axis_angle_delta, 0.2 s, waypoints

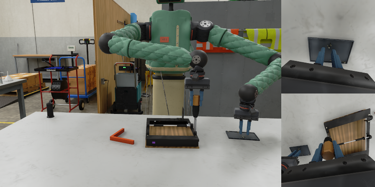R 801 116 199, 3 0 -100, 0 -100 0, 31. L 710 382 29, 0 0 -100, -24 -97 0, 22. Camera 1870 -38 475, -97 -10 -21, -10 99 0

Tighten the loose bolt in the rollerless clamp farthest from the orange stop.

right position: 0.1 0.0 1.4; gripper: 2.1
left position: 0.0 0.0 0.0
